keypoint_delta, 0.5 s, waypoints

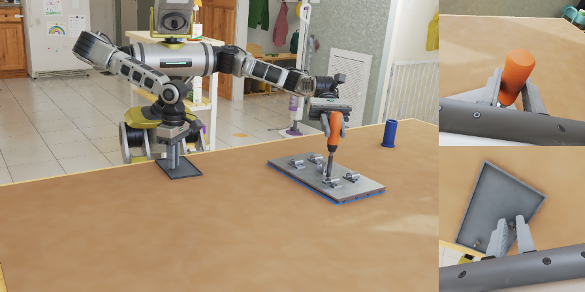R -111 499 1233, 0 100 0, -39 0 -92, 15. L 321 362 1157, 1 39 -92, -100 0 -1, 30. Base. Camera 1285, 2 34 94, 100 -4 0

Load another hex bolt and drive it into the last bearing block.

R501510501498501501501501500 L497515499513501500494500501 B500500500
